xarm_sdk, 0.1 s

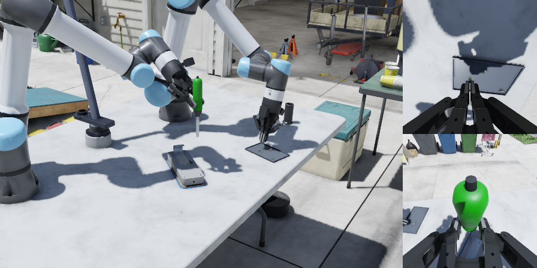R 431 41 262, 79 -12 -60, -15 -99 1, 31. L 548 350 56, -5 -23 -97, 99 -12 -3, 2. Camera 1243 -1134 758, -51 76 -40, 83 56 2
right.set_servo_cartesian([430.7, 41.4, 262.3, 179.1, -53.0, -7.7])
right.set_gripper_position(313)
left.set_servo_cartesian([548.0, 349.7, 56.3, -178.4, 13.5, 83.4])
left.set_gripper_position(19)

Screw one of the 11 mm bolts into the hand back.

right.set_servo_cartesian([430.4, 41.6, 263.1, 179.1, -53.1, -7.7])
right.set_gripper_position(216)
left.set_servo_cartesian([545.2, 343.6, 66.1, -176.0, 15.9, 92.3])
left.set_gripper_position(0)
